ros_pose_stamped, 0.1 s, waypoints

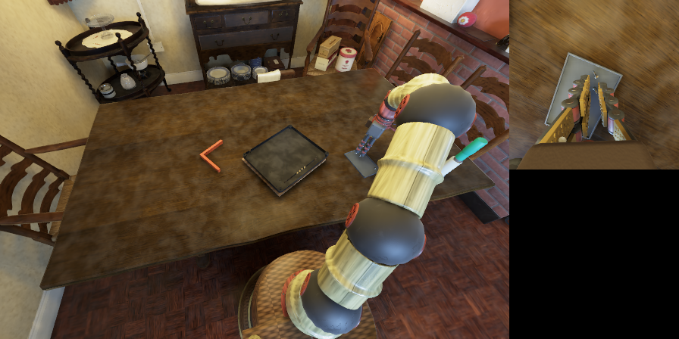R 538 -450 805, 2 3 -100, 57 -82 -2, 12. Base. Camera 47 170 1528, 56 -13 -82, -22 -97 0
pose: {position: {x: 0.5377, y: -0.4498, z: 0.8048}, orientation: {x: -0.954, y: -0.298, z: -0.012, w: 0.012}}
gripper: {position: 0.0121}
base: {forward: 0.0000, left: 0.0000, turn_left: 0.000}

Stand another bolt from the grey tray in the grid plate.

pose: {position: {x: 0.5357, y: -0.4498, z: 0.8039}, orientation: {x: -0.921, y: -0.389, z: -0.004, w: 0.003}}
base: {forward: 0.0000, left: -0.0005, turn_left: 0.000}
